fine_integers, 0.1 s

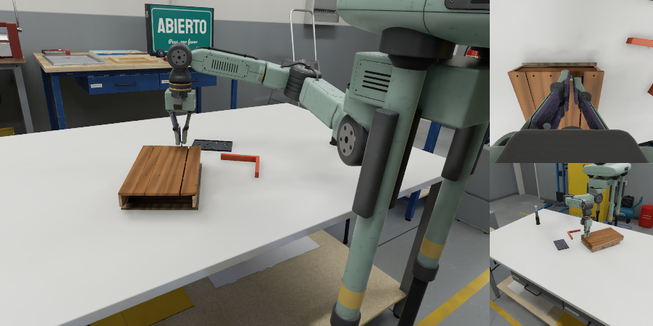R 756 189 97, 1 0 -100, -50 -87 0, 6. Base. Camera -174 598 460, 75 -53 -40, -56 -83 5
75586,18920,9721,-30333,8123,-145,569,0,0,0

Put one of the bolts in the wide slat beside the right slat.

75578,18921,9537,-30333,8122,-139,707,-1,19,1
